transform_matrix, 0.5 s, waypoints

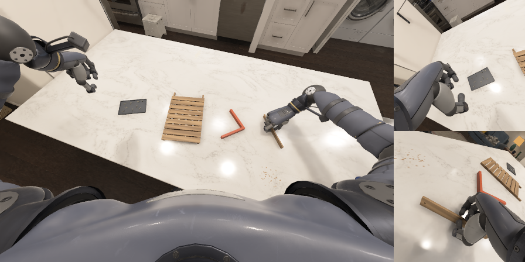R 413 -383 7, -14 -3 -99, -21 98 0, 3, tips 18 34 105, 18 61 106, 6 44 71, -10 40 63, -21 39 57. L 469 331 273, 0 0 -100, -98 -21 0, 18, tips 17 -24 106, 17 -70 108, 6 -44 74, -10 -40 66, -22 -39 59. Base. Camera 114 -2 594, 47 -1 -89, -2 -100 0
right matrix: -0.969 -0.206 -0.138 0.413 -0.204 0.978 -0.033 -0.383 0.141 -0.004 -0.990 0.007; gripper: 0.003; thumb: 0.018 0.034 0.105; index: 0.018 0.061 0.106; middle: 0.006 0.044 0.071; ring: -0.010 0.040 0.063; little: -0.021 0.039 0.057
left matrix: 0.206 -0.979 0.000 0.469 -0.979 -0.206 -0.001 0.331 0.001 0.000 -1.000 0.273; gripper: 0.018; thumb: 0.017 -0.024 0.106; index: 0.017 -0.070 0.108; middle: 0.006 -0.044 0.074; ring: -0.010 -0.040 0.066; little: -0.022 -0.039 0.059
base: 0.000 0.000 0.000

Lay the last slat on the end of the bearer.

right matrix: -0.959 -0.207 -0.194 0.411 -0.203 0.978 -0.041 -0.377 0.198 0.000 -0.980 0.004; gripper: 0.010; thumb: 0.017 0.027 0.107; index: 0.017 0.067 0.108; middle: 0.006 0.044 0.072; ring: -0.010 0.040 0.064; little: -0.021 0.039 0.059
left index: 0.017 -0.069 0.108; ring: -0.010 -0.040 0.065; little: -0.021 -0.039 0.059
